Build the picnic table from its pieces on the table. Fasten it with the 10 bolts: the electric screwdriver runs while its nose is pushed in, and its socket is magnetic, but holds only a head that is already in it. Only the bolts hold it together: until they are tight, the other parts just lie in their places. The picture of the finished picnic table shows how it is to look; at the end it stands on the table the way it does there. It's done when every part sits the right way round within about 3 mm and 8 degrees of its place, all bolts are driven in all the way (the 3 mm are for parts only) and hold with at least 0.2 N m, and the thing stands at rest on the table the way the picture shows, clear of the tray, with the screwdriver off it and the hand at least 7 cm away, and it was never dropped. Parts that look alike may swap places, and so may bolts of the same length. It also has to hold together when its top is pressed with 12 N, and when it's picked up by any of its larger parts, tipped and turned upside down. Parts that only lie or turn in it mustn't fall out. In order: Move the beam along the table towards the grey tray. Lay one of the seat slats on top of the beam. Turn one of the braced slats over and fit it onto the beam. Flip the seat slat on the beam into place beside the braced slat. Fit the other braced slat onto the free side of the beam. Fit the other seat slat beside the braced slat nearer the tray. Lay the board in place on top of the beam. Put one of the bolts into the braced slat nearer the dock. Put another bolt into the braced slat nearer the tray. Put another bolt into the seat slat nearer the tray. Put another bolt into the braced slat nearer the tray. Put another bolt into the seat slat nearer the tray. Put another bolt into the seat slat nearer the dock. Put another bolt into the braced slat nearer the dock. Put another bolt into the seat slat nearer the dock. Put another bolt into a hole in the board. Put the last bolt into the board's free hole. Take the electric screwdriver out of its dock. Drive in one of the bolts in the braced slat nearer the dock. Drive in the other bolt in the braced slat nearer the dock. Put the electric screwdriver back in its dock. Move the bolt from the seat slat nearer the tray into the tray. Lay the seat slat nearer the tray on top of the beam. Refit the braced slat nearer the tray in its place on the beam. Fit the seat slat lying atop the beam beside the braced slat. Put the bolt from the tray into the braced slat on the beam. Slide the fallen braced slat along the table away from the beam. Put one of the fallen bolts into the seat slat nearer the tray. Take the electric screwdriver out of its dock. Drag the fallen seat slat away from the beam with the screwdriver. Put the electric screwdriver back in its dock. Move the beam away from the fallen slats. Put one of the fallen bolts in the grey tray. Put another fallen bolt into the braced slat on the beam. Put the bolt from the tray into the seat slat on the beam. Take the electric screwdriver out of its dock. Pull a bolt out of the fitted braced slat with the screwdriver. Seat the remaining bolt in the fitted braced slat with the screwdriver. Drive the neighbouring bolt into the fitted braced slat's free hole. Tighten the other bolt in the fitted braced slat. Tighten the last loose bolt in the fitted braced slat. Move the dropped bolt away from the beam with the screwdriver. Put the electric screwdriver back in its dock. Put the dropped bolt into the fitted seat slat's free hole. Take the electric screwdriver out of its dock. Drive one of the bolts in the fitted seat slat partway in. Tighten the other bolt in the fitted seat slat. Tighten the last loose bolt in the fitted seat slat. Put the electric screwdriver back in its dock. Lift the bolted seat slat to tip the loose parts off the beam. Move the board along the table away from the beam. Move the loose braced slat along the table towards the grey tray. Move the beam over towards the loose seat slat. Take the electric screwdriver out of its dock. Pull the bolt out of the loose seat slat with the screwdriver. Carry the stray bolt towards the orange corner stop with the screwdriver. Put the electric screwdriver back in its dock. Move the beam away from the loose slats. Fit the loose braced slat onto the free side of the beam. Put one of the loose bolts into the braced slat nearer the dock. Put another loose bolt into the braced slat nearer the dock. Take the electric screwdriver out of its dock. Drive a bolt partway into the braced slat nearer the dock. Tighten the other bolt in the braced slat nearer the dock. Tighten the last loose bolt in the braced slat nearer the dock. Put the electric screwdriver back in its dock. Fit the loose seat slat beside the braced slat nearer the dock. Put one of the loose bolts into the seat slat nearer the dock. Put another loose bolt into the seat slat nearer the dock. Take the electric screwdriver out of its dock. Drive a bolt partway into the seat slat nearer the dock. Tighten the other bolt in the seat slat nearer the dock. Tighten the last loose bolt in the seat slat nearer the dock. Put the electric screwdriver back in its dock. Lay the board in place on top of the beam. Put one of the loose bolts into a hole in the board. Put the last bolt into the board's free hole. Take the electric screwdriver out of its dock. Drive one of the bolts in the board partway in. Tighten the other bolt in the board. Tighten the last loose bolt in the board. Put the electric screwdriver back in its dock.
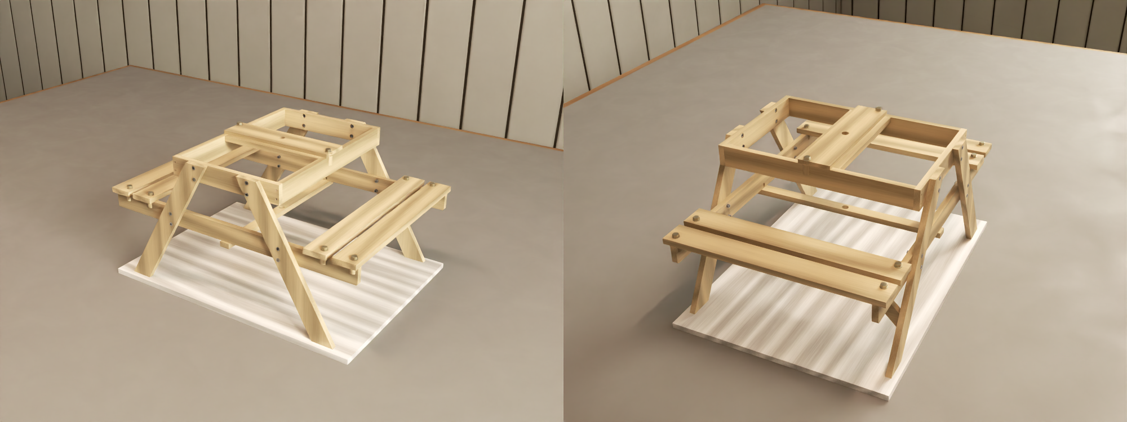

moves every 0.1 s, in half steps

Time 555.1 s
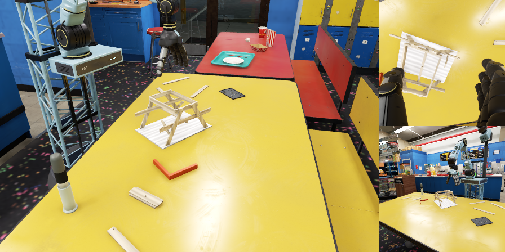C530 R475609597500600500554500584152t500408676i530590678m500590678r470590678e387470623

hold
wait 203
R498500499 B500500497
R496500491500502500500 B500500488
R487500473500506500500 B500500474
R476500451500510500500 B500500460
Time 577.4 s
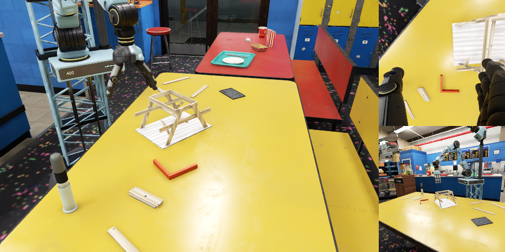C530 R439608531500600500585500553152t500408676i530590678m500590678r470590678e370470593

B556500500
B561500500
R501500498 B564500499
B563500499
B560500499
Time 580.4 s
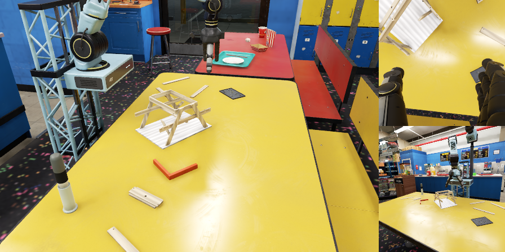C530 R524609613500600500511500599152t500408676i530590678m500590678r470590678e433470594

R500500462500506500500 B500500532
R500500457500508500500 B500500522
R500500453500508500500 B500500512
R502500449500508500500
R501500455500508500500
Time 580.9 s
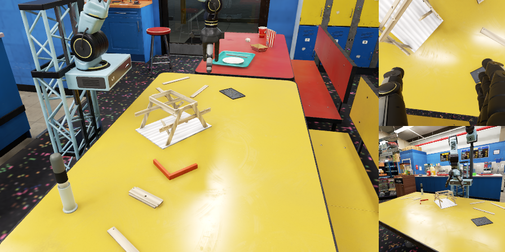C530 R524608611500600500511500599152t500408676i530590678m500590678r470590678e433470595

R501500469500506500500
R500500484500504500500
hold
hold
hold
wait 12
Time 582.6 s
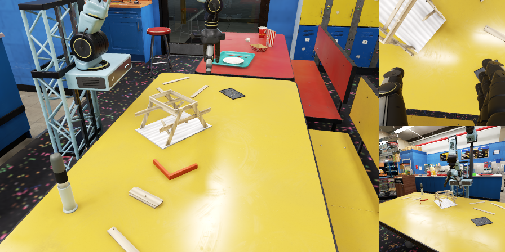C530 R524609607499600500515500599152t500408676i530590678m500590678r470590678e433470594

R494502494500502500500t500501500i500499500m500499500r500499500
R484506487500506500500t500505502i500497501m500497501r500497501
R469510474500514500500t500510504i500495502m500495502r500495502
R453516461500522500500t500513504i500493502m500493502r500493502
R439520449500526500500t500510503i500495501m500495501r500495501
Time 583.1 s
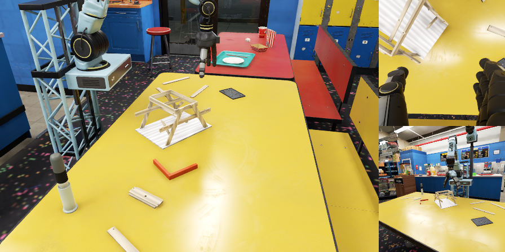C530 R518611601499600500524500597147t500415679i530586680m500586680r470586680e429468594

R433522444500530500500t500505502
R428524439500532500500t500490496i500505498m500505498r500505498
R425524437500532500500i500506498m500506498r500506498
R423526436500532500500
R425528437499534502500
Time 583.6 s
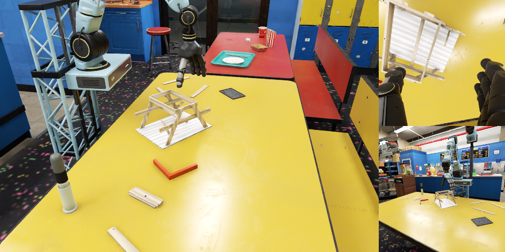C530 R498618585500600501552499586152t500411677i530588678m500588678r470588678e419464592

R427528438499532502500
R427528441499532502500
R436530450499528502500
R450530462497522501500
R469524474498514499500
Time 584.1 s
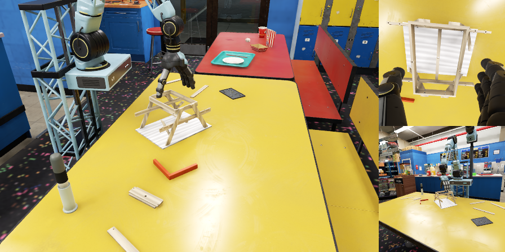C530 R480627570500600500574500567152t500409676i530588678m500588678r470588678e415463589

R483516484500506500500
R492508494499502502500
hold
hold
R500500500
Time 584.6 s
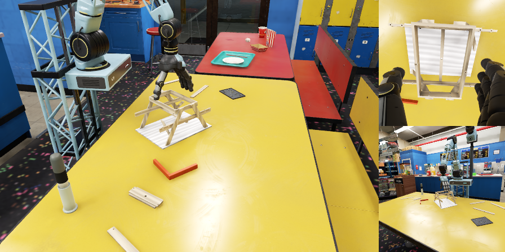C530 R478628569500600500575500566152t500409676i530588678m500588678r470588678e415464589

hold
R500500500
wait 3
R500502500
R500506500
R500514500
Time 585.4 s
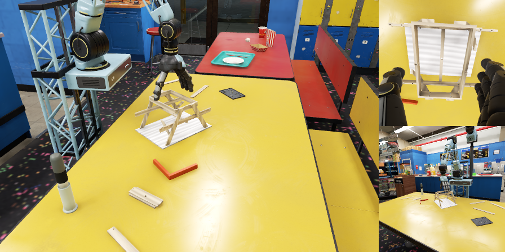C530 R478629569500600500575500566152t500409676i530588678m500588678r470588678e416464588

R500526500
R500536500
R501536498501500498500
R500532500
R500522500
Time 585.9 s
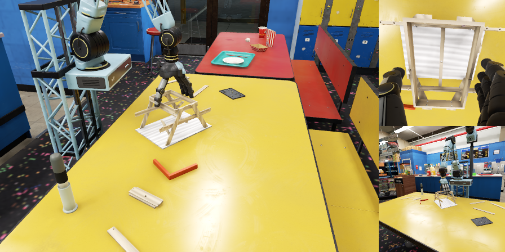C530 R478637569500600500575500566152t500409676i530588678m500588678r470588678e424467585

R500514500
R500506500
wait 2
Rt500502500i500499500m500499500r500499500
Rt500505500i500495500m500495500r500495500
Rt500508500i500492500m500492500r500492500
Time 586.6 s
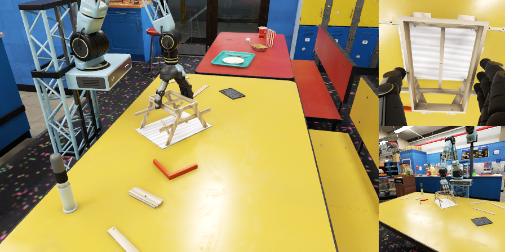C530 R478639569500600500575500566149t500413676i530585679m500585679r470585679e426468584

Rt500510500i500490500m500490500r500490500
Rt500510500i500490500m500490500r500490500
Rt500508500i500491500m500491500r500491500
Rt500502500i500497499m500497499r500497499
Rt500496501i500501500m500501500r500501500
Rt500507503i500497501m500497501r500497501
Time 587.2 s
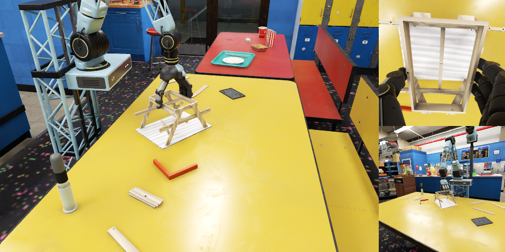C530 R478639569500600500575500566133t500419676i530575678m500575678r470575678e426468584

Rt500518504i500491502m500491502r500491502
Rt500529503i500484502m500484502r500484502
Ri500484501m500484501
Rt500526502r500484501
hold
Rr500485501
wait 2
Rt500525502r500486501
Ri500486501m500486501
Rt500524502r500487501
Rt500523503i500487502m500487502
Rt500522503i500488502m500488502r500488502
Rt500521503
Rt500520502m500488501r500489501
R498496499r500488501
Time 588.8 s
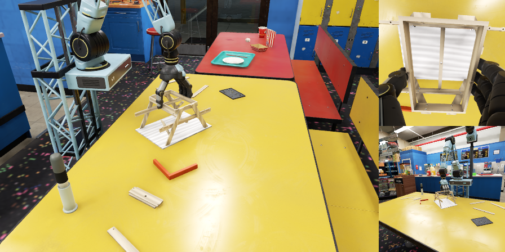C530 R478639569500600500575499566127t500422676i530572678m500572678r470572678e426468584

R498492499t500521502
R500484500t500521503
R502476501t500521503i500489501m500489501r500490501
R508470506500496500500t500520503i500490501m500490501
R517472516500492500500
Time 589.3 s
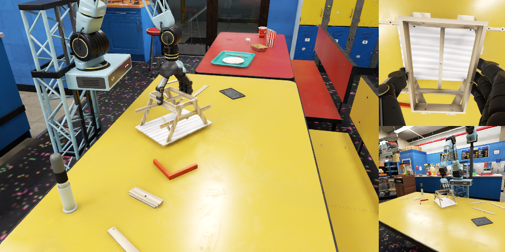C530 R479634569500600500574499567127t500422676i530572678m500572678r470572678e422466586

R529478527499486502500
R540486535500482500500t500519503
R546492541502478501500
R552498543500474500500
R554500547500472500500
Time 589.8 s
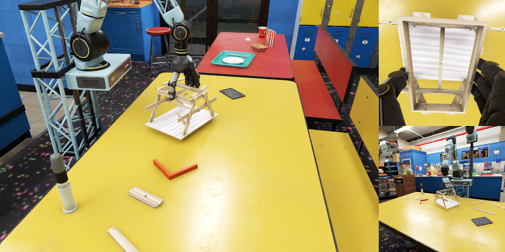C530 R491632580499600500559500581127t500421676i530572678m500572678r470572678e425467588

R556498548501472498500
R552498546501474498500
R549502544500476500500
R540506540500480500500
R530512529501484498500
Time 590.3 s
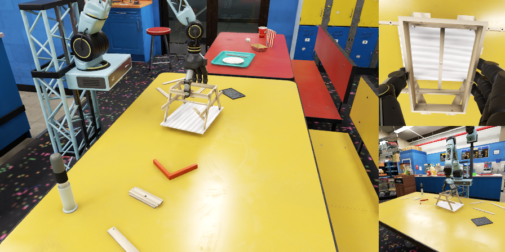C530 R504634591499600500539500592127t500421676i530572678m500572678r470572678e434471590

R518514517501490498500
R511516508501494498500
R505512503
R500506500
R497502501
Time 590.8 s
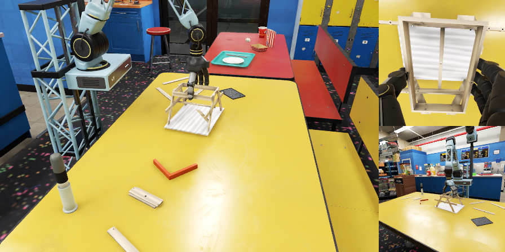C530 R506637593500600501536499593127t500421676i530572678m500572678r470572678e439474589

Ri500491501
hold
hold
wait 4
R500498500499500502500
hold
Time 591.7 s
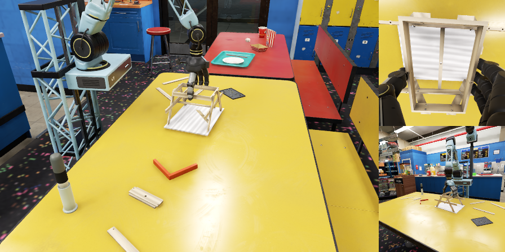C530 R506638593500600500536500593127t500421676i530572678m500572678r470572678e439474589

hold
hold
hold
R500496500
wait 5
R500500500
R500502500
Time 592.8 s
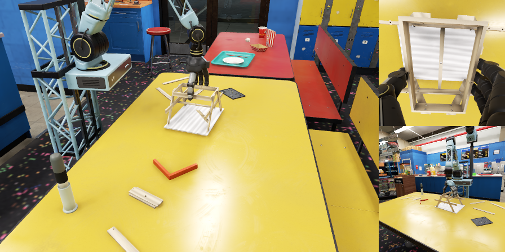C530 R506638593499600500536500593127t500421676i530572678m500572678r470572678e440474589

R500502500
R500502500
R498502499
R499502497502500501500
hold
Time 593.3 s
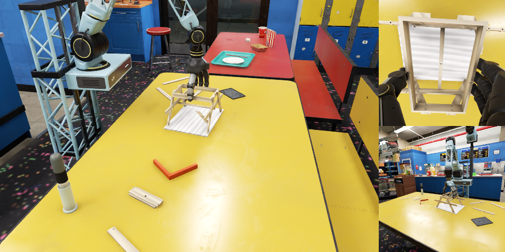C530 R506639593499600501536499593127t500421676i530572678m500572678r470572678e441475589

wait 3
R500498500
R500500500t500512502i500494501m500494501r500494501
Rt500502500i500499500m500499500r500499500
Rt500499500i500501500m500501500r500501500
hold
Rt500499500i500501500m500501500r500501500
Ri500501500m500501500r500501500
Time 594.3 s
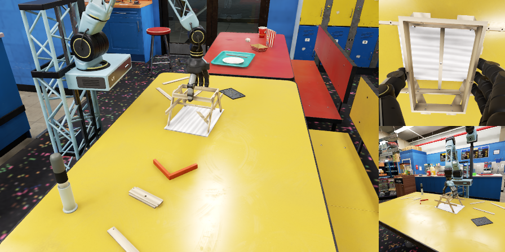C530 R506639593499600501536499593132t500419676i530574678m500574678r470574678e441475588

Rt500496500i500504500m500504500r500504500
Rt500493500i500508500m500508500r500508500
Ri500510500m500510500r500510500
Rt500494500i500509500m500511500
Rt500496500i500507500r500507500
hold
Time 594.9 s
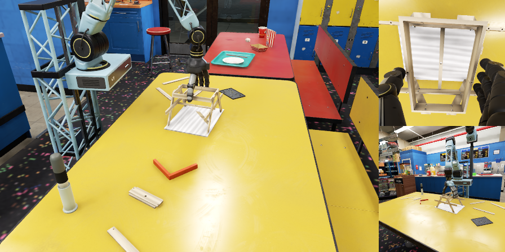C530 R506639593499600501536499593152t500410676i530587678m500588678r470586678e441475588

hold
hold
R500498500
R500492500
R500482500
R500470500
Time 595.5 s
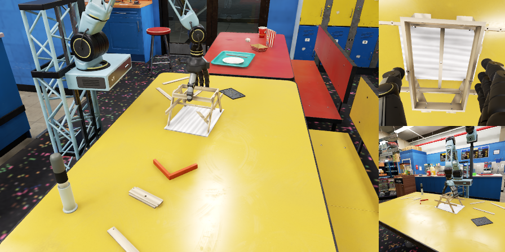C530 R506638593499600501536499593152t500409676i530589678m500589678r470589678e439474589

R500462500
R500458500
R502462501
R502472501
R502484501
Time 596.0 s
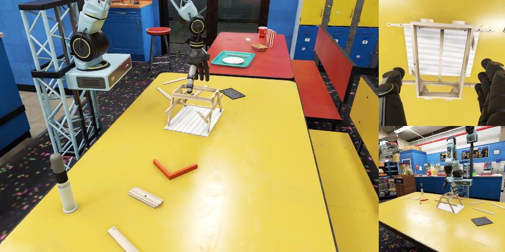C530 R506628593499600501536499593152t500409676i530589678m500589678r470589678e432470590

hold
hold
R500500500
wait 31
Ri500501499r500502500
Ri500510496r500510496
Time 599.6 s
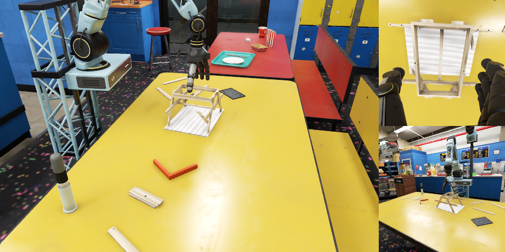C530 R506627593499600501536499593152t500409676i530589678m500589678r470590678e432470590

Rt500499500i500517492m500501500r500521490
Rt500498500i500524487r500527484
Ri500523486m500501500
Ri500519487r500514490
Ri500512491r500508494
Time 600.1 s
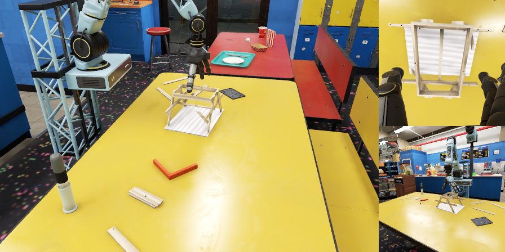C530 R506627593499600501536499593152t500407675i530621660m500590678r470619661e432470590

Rr500506496
Rr500504497
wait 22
R501500503500498500500t500504500m500496500
R504500509500494500500t500508500m500493500
R509498521500490500500t500510500m500490500
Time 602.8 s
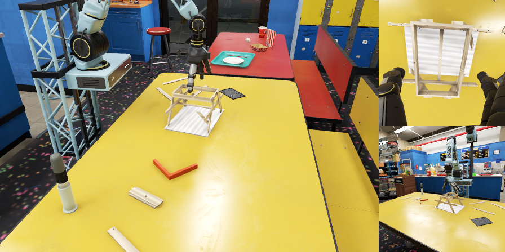C530 R506627594499600501535499594152t500410676i530625657m500588678r470624657e432470590

R514498533500484500500t500511500m500490500
R519500544500478500500t500510500m500490500
R524504553500472500500t500508500m500490500
R525508559500470500500t500506500m500489500
R523514560500470500500t500506500m500489500
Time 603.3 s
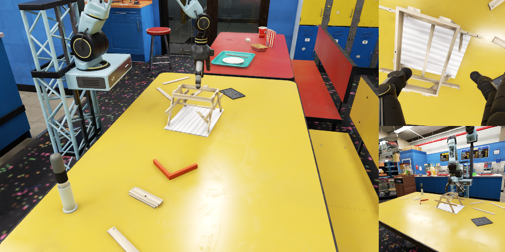C530 R511627605499600501515500599124t500424676i530625657m500572678r470624657e437472592

R523518560502472501500t500506500m500489500
R521520559502472501500t500507500m500489500
R518522560501472498500t500508500m500488500
R515522560501472498500t500508499m500488500
R513522561502472501500t500509499m500488497
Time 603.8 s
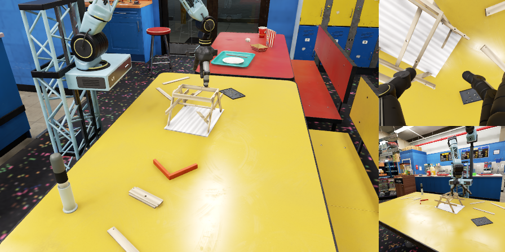C530 R517633623498600500485499599095t500434676i530625657m500552678r470624657e447477596

R513524561502474501500t500509500m500489492
R512526563503474499500t500510500m500489487
R508524561503474499500t500510500m500490485
R506522560503474499500t500510500m500490490
R504524561502474501500t500510496m500490494
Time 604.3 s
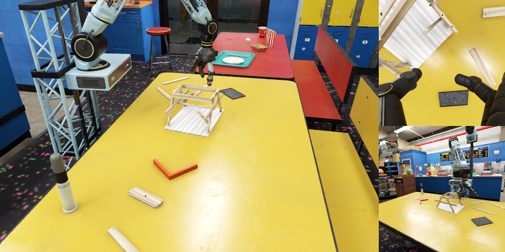C530 R520639639497600501461498592064t500447676i530625657m500534662r470624657e456484600

R501524562502474501500t500510491m500491498
R500524559503476499500t500511486m500494499
R499526561503476499500t500510485m500496500
R498530563501476498500t500510489
R496532562501476498500t500509495
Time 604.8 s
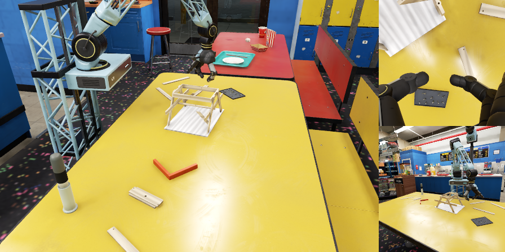C530 R520646655496600501442497582039t500463661i530625657m500525660r470624657e464490607

R496530559503476499500t500507499
R494530558502476501500t500506501e524526531
R493530560502476501500t500500501m500497499
R489534560503476499500t500502499i500496503m500492497r500496503
R488534557503478499500t500504497i500492507m500488495r500493506
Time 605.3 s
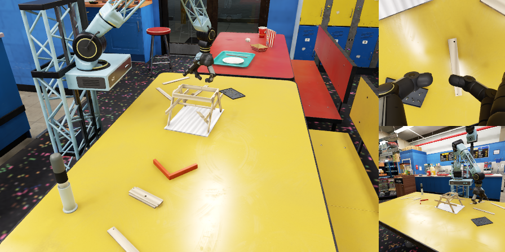C530 R518656672495600502424495564028t500471658i530624658m500522659r470624658e471498615

R487536554503480499500t500503500i500501499m500503501r500501499
R483538552503480499500
R484538543503482499500
R488536535500486500500t500500501i500503497
R494530524500490500500
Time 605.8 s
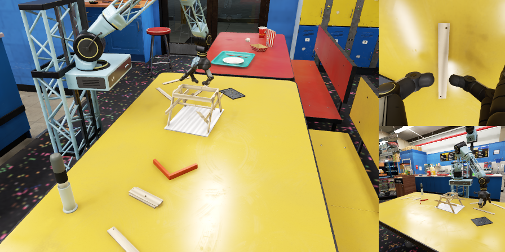C530 R515666685495600502414495550027t500474658i530622659m500524660r470624657e477507624

R496522512i500503497
R498512504503498499500i500504496
Ri500504496
hold
hold
Ri500503497
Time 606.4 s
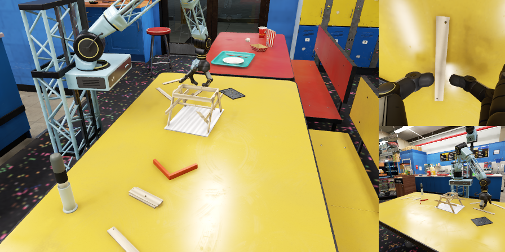C530 R514669687495600503413494548028t500473658i530621660m500524660r470624657e478509625

hold
Ri500503497
R500500500
hold
hold
Ri500503497
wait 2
R500504500i500503497
R501516498
R503528499i500503497
R502534501i500503497
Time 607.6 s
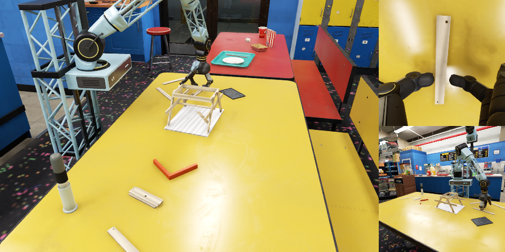C530 R514672687495600503413494548028t500473658i530619662m500524660r470624657e480511626

R502532501498500499500i500503497
R500524500i500503497
R500512500i500503497
hold
R500500500i500505496
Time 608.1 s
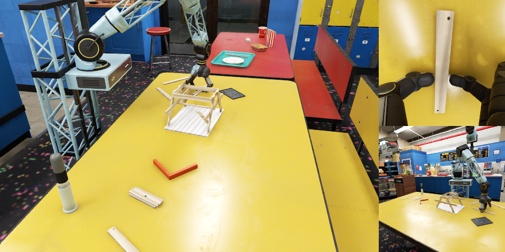C530 R514678687495600502413495548028t500473658i530616665m500524660r470624657e482515629

Rt500501500i500509492m500499500
Rt500505500m500496500
Rm500495500
hold
Rt500503500m500495500
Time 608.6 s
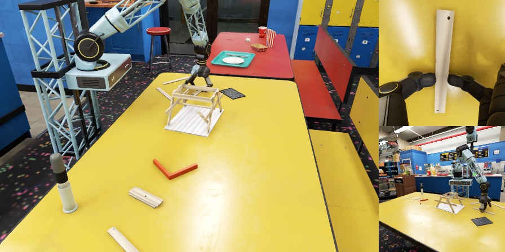C530 R515678687495600502413495548019t500478658i530620662m500520660r470624657e482515629

Rt500503500m500495500
Rt500499499i500504496m500498499r500499501
Rt500501498i500501499m500496497r500493506
Ri500497502
Rt500503499i500496503m500495499r500492506
Ri500496503m500495499r500492506
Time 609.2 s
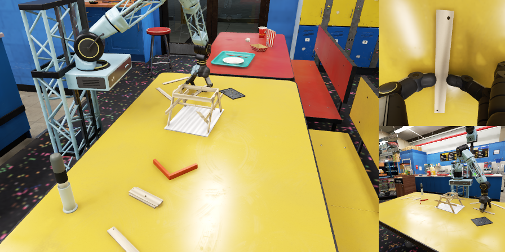C530 R514678687495600502413495548018t500478657i530613667m500519659r470618663e482515629

Ri500499501r500492506
Rr500492505
Ri500501499r500492505
Rr500494504
Rr500492504
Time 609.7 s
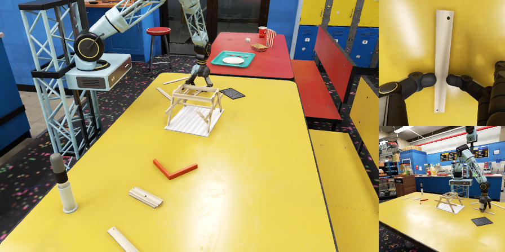C530 R514678687495600502412495548018t500478658i530611668m500518660r470609669e482515629

Ri500497502r500494504
R501502498500500500500i500496503
Ri500496503r500493504
Ri500498501r500496502
Ri500502499m500495497
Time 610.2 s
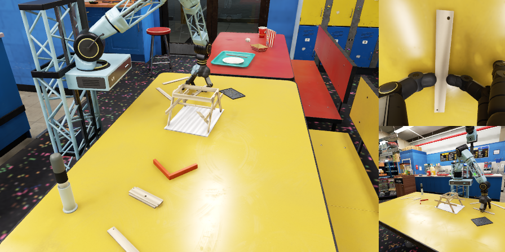C530 R514678687494600503412494548017t500478658i530608670m500518660r470606671e482515628

Rr500495503
Ri500499500r500494503
Ri500499500
R501496498i500498501
R499490497i500495503r500494503
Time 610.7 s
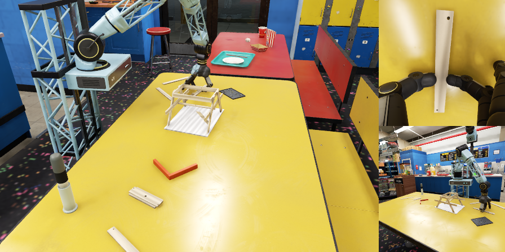C530 R514677687494600503412494548017t500478658i530608670m500518660r470603672e482515627

R501480494
R506468489498504499500
R511454476498508499500i500497501
R513446464497512501500
R518440446497518501500i500498501
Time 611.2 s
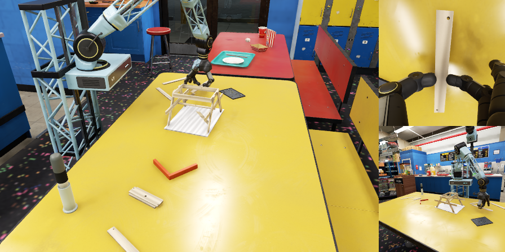C530 R517666681495600501416495554017t500478658i530602673m500518660r470600673e478508623

R523440431496522500500i500498501
R527440424495524502500
R527442424496524503500
R524442422497524501500
R518440419497524501500
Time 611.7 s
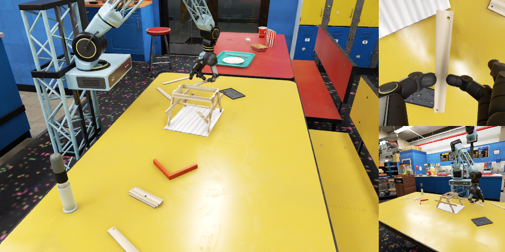C530 R523650660495600500430497572017t500478658i530600674m500518660r470600673e470496610

R518442416496526503500
R520448416496526503500
R518450415497528501500
R516450415497528501500
R510454413497528501500
